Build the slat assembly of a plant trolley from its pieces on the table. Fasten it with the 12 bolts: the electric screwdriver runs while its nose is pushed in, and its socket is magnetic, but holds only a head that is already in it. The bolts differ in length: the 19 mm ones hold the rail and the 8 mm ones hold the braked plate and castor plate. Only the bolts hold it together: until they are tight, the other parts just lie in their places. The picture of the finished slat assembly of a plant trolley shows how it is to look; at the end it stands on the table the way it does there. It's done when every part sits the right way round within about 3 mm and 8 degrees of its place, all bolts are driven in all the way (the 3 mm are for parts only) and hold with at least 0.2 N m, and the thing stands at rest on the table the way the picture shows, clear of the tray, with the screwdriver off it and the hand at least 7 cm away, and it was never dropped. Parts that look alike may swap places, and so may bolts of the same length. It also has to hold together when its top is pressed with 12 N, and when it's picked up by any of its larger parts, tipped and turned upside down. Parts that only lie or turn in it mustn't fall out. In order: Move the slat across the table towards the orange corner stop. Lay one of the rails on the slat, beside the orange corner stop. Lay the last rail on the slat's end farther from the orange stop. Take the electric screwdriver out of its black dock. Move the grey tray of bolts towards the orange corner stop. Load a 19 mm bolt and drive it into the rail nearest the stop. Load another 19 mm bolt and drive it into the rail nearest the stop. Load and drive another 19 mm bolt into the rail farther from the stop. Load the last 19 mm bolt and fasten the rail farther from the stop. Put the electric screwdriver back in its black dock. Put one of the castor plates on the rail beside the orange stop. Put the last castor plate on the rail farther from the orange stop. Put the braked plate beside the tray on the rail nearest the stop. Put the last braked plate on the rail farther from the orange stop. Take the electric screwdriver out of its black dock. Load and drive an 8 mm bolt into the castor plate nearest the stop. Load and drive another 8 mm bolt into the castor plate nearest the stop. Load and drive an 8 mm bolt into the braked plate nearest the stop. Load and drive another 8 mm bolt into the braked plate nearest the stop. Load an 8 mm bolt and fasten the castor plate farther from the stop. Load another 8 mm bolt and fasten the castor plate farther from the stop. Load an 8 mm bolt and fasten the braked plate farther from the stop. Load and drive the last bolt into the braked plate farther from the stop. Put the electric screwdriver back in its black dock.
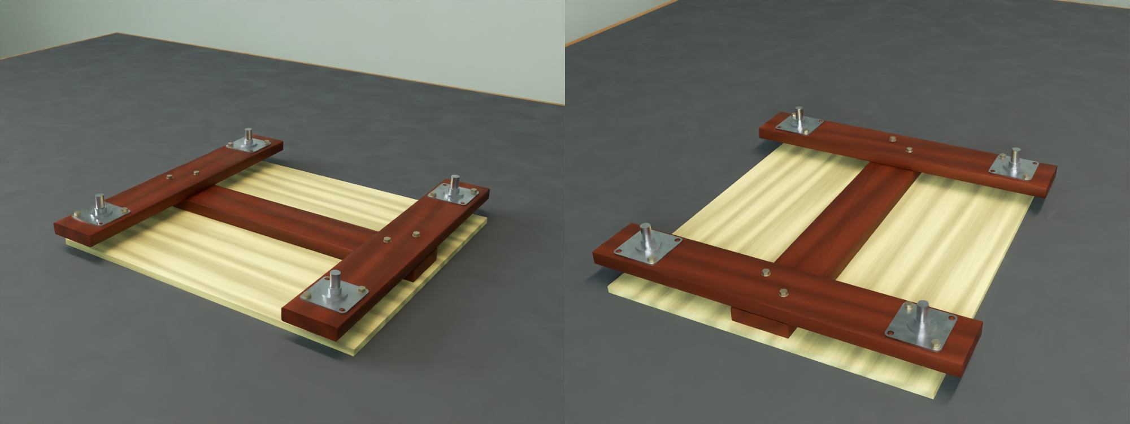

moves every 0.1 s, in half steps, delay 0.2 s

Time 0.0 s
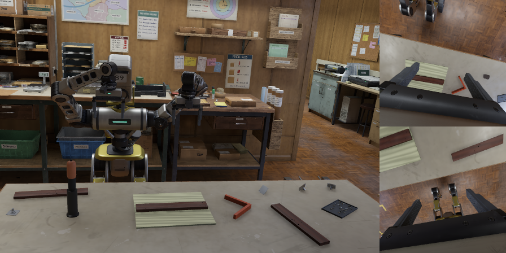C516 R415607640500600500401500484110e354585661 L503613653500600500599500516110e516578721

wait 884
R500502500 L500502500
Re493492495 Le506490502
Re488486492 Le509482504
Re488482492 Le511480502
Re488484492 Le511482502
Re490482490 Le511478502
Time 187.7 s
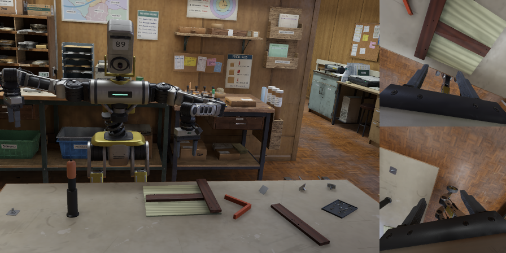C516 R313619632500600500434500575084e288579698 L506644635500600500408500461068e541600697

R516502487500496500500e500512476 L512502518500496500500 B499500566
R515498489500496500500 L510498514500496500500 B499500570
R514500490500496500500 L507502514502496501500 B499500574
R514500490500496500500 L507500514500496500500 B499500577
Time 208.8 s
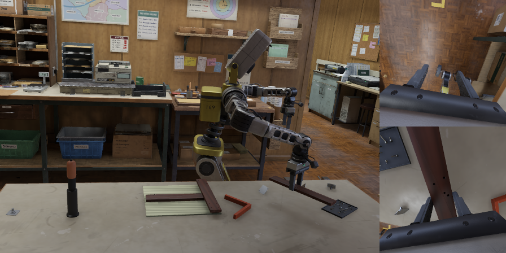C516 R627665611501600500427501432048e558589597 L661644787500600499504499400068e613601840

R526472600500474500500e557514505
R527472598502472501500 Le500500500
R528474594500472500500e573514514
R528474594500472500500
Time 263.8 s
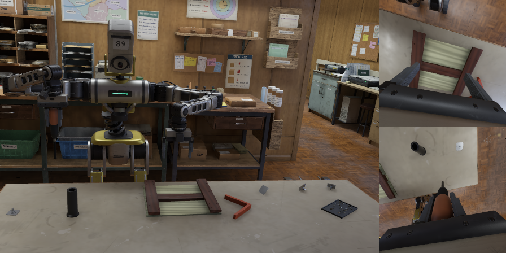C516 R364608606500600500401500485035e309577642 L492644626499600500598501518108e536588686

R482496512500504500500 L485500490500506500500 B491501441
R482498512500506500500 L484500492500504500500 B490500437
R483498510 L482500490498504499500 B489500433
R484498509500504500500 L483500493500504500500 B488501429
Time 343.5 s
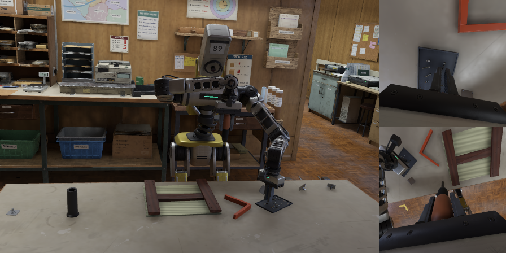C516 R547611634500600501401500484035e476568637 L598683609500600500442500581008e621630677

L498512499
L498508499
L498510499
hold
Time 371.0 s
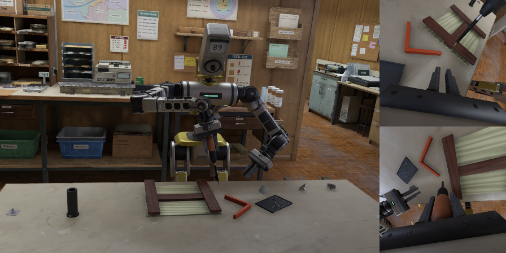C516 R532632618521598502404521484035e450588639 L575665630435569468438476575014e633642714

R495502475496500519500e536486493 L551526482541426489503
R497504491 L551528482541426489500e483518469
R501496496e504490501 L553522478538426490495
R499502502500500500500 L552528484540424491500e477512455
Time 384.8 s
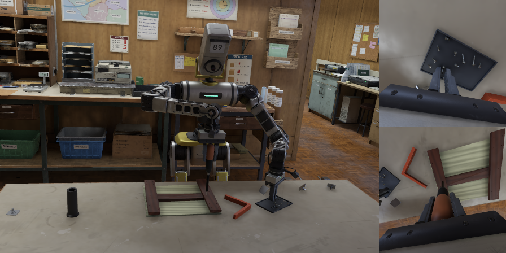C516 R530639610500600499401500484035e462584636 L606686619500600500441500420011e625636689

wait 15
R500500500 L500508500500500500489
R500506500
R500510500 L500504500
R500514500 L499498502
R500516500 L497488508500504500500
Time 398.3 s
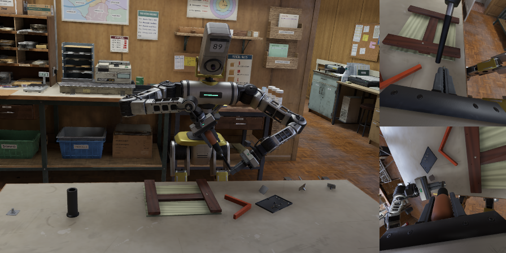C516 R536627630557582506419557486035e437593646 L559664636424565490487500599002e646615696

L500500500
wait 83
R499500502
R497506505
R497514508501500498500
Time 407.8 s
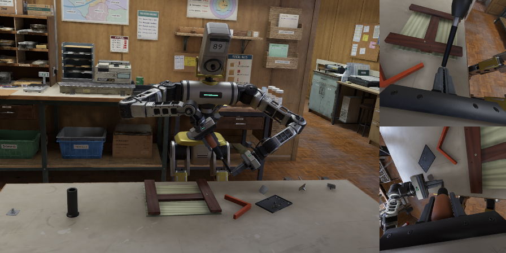C516 R537632632557582506419558487035e436596647 L560665635425566491487500599002e646615695

R504510501
L491490499498500506500
L491490499498502511500
R502508501 L492492502497502515500
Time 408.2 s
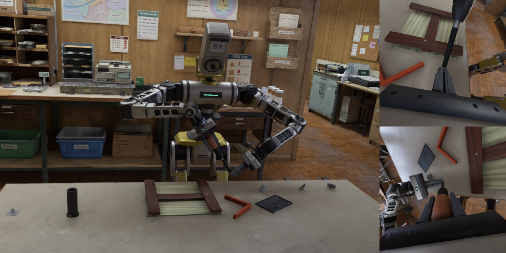C516 R538633632557582507420558486035e437597647 L560665635426566490487500599001e646615695

L493492500498500518500
L494492498497498515500
R502506501499500502500
R502502501
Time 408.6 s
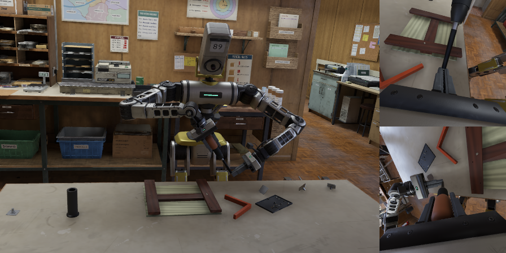C516 R538633632558581507420558487035e437597647 L560665635421560490488500599002e646617697

R497496501
R493490500
hold
hold
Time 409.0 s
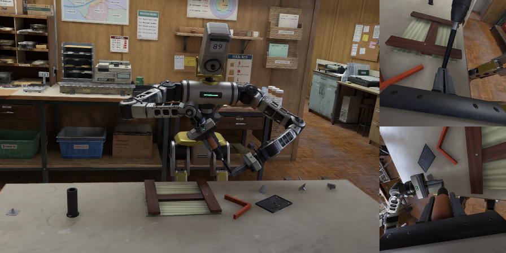C516 R537633632557582507419557486035e437596647 L560665635419558489487500599002e646618698

R500500500
hold
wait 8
L500498500501500503500
hold
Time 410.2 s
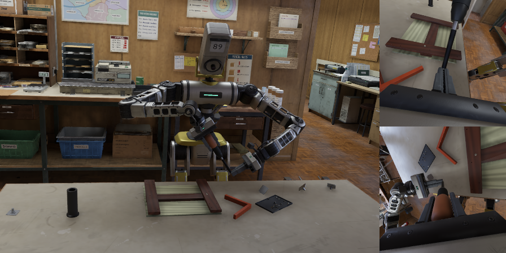C516 R537632632557582507419558486035e436596647 L559664635419557489487500599002e645618698

hold
hold
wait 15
L499500502500500500515
L499500502500500500513
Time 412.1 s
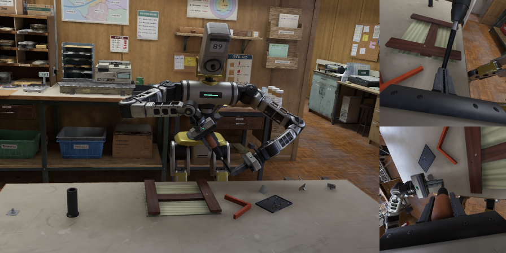C516 R537632632557582506420558486035e436596647 L559664635418557489487500599002e645618698

hold
hold
L503500499
L506496502
R499496497 L514494500499502497500
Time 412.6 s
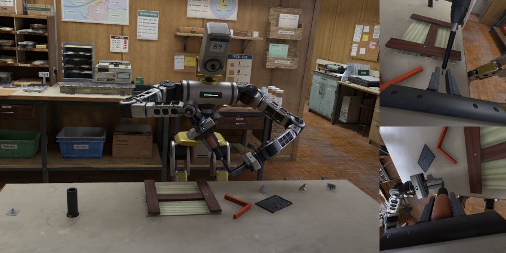C516 R537632632557582507419557486035e436596647 L559664635418557489487500599015e645618698

R496494495501500503500 L528492495499504494500
R494494491499500509500 L542496485498506489503
R492498480497500522500 L557506473496514478500
R489502466495500535500 L569516462495520465492
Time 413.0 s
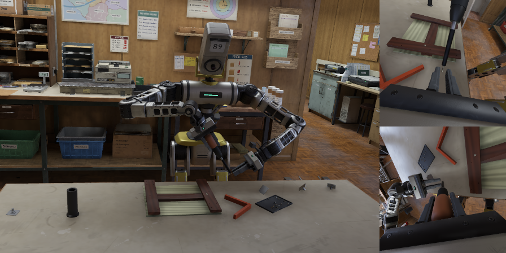C516 R536632632556583507419556486035e437596647 L562663635419558490488501599015e646617698

R487506455493500546500 L577526448493524454500
R488508450492500550500 L582532437492528448492
R489508452493500549500e581458470 L582532433492530448500
R493506461495500543500 L582530433492528448500
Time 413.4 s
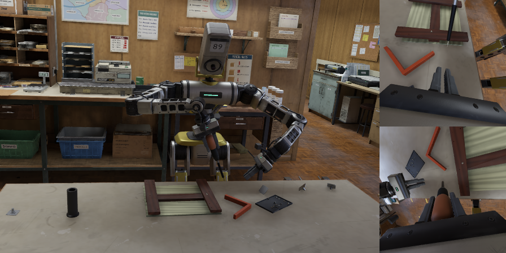C516 R534633625534594504407535485035e446590641 L576666627434575497502506600009e645612691

R496502473495500528500 L586530435491528446500
R497502486496500517500 L586530438490528447494
R497500493 L576528443491526453500
L563526451492522458500
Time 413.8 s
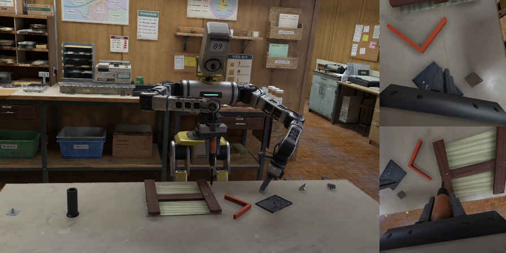C516 R533634617504600500401504484035e461583636 L594673612467594503526506596005e636608678

R500498500500500500500 L544518464494516469500
L526512479495510482500
R502498501 L511506491
hold
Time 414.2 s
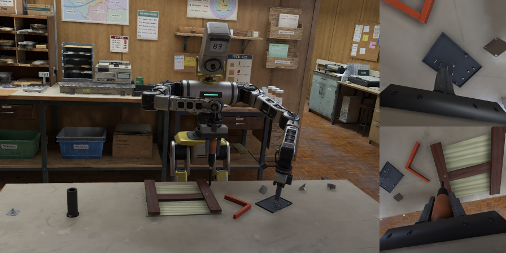C516 R532634616501600500401501484035e462583636 L607678602496600501543501591000e628606669

hold
hold
L500500500
hold
Le497508501
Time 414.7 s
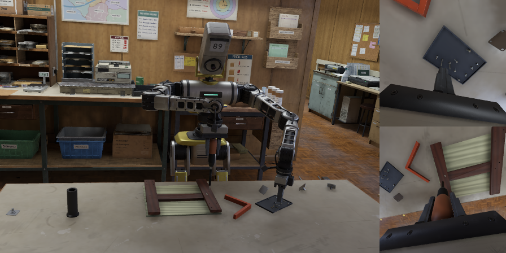C516 R533634616501600500401501484035e463583636 L609678601499600500544501590000e627606669

Le495522504
Le493532507
Le490536508
Le488534507
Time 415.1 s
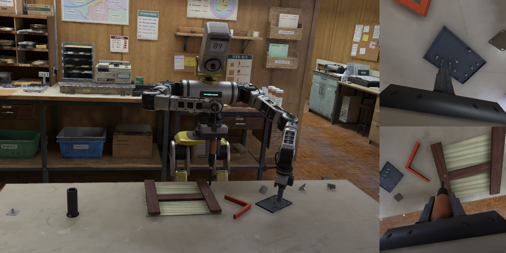C516 R533634616501600500401501484035e463583636 L609678601499600500544501590000e627608669

L500500500501500498500e486534507
Le484534506
Le481534506
Le481532506
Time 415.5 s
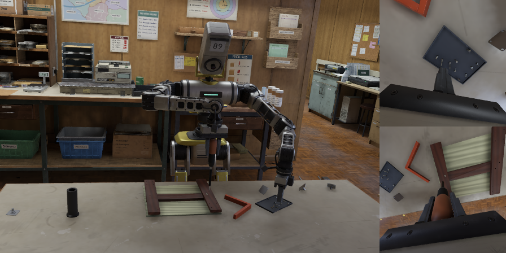C516 R533635616501600500401501484035e463583636 L609678601500600500544500590000e624615671

Le477530506
Le475528505
Le472526505
Le478522504
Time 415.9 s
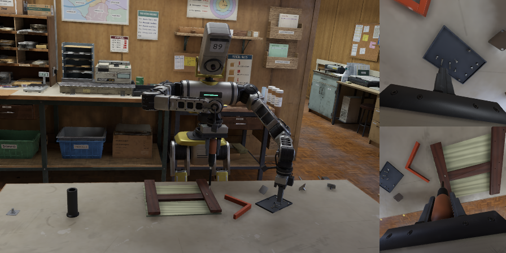C516 R533634616501600500401501484035e463583636 L609678601500600500544500590000e620622672

hold
L500500500
hold
hold
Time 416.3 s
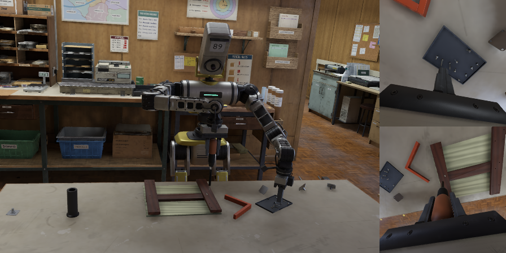C516 R533635616501600500401501484035e463583636 L609679601500600500544500590000e616626673

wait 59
L496504502
L492508504500498500500
L486514507e504504508
L479522510500496500500
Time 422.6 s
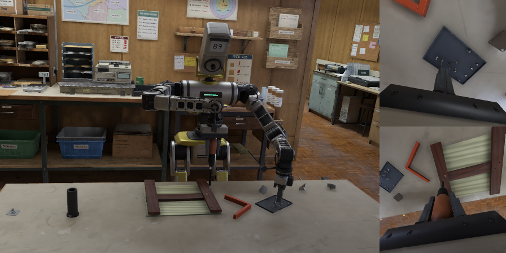C516 R533635616501600500401501484035e463583636 L608679601500600500544500590000e616626673

L480524511
L486520507500498500500
L496514502
L500512500
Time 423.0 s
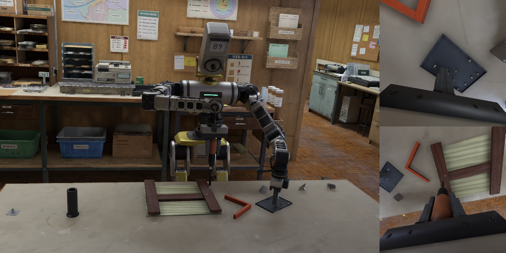C516 R533635616501600500401501484035e463583636 L605683603500600500542500591000e615628674

L501508498
L503508499
hold
hold
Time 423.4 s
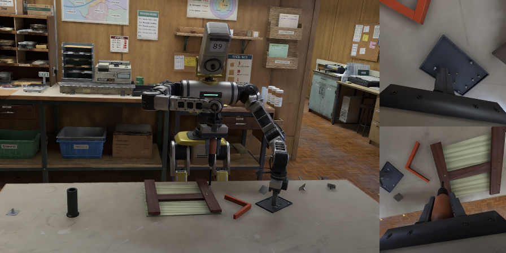C516 R532634616501600500401501484035e463583636 L604685603500600500542500591000e615629674

hold
hold
hold
hold
hold
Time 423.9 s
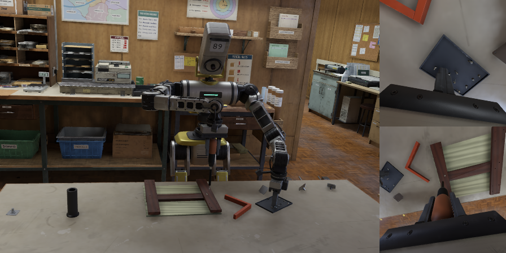C516 R532634616501600500401501484035e463583636 L604685603500600500542500591000e615629674

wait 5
L499508504
L495508507
L490508508
L488508507
L484508509
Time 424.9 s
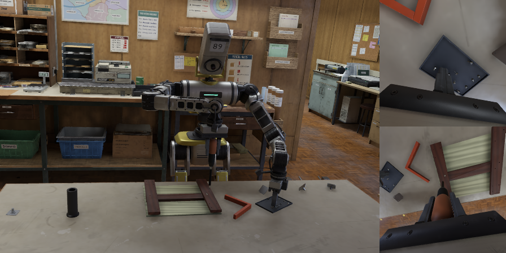C516 R533634616501600500401501484035e463583636 L604685603500600499542500591000e615629675

L483508510
L486508510
L486508510
L486508510
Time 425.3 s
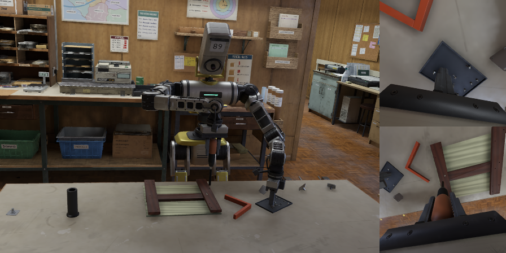C516 R532634616501600500401501484035e463583636 L601685604500600499542501591000e615630675

R500498500 L486508510502500501500
L488508511
L487508513
L488508511
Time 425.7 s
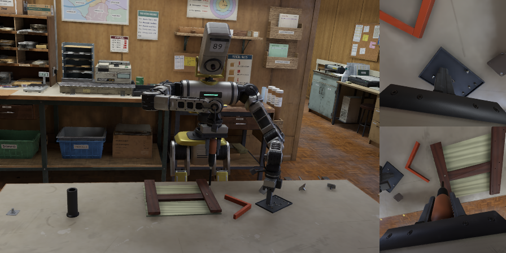C516 R532634616501600500401501484035e463583636 L598685605500600499542501591000e615631676

L490506508
L492502504
L496498502
L503492499
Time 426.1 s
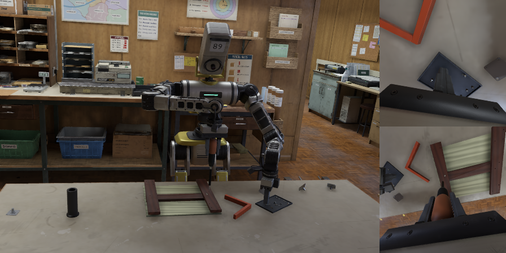C516 R532634616501600500401501484035e463583636 L596685607500600499542501591000e615632677

L507486497500500500514
L513482492500500500508
L516480487
L517484485500500500504
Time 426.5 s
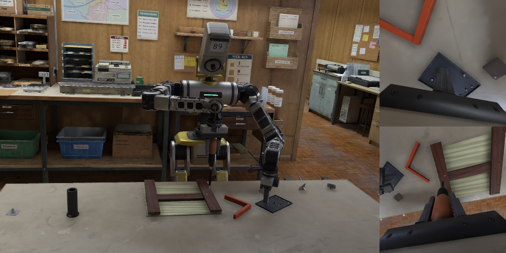C516 R532634616501600500401501484035e463583636 L596683607500600500542500591012e615632677

L516492487
L511496491
hold
hold
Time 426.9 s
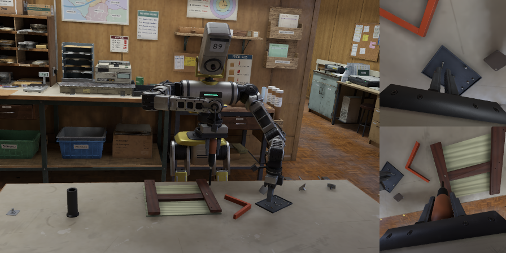C516 R532634616501600500401501484035e463583636 L599680604500600500542500591010e615629675

hold
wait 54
R499502502 L499506502500498500500
R499508504 L495512504500496500500
R498514506 L492520504500494500500
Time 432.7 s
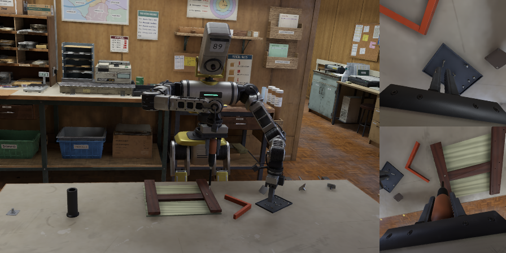C516 R532634616501600500401501484035e463583636 L600680604500600500542500591010e615628674

R499516504 L492522504500494500500
R499514502 L496520502500494500500
R499510502 L497516501
R499506502 L498512499
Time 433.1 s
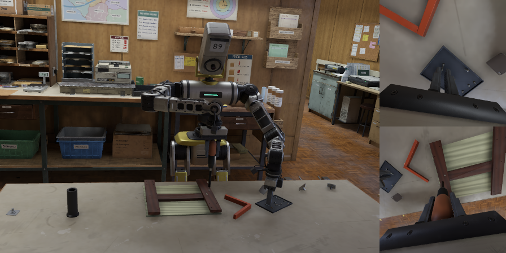C516 R532637617501600499401501484035e462584636 L599684605500600500538500592010e614630675

R499504502 L500510500
L501508498
R500500500
hold
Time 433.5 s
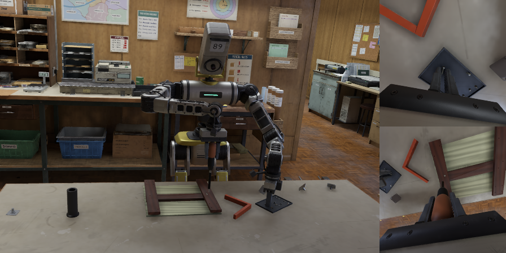C516 R532639617501600499401501484035e462585636 L598686605500600500537500593010e614630675

hold
hold
hold
hold
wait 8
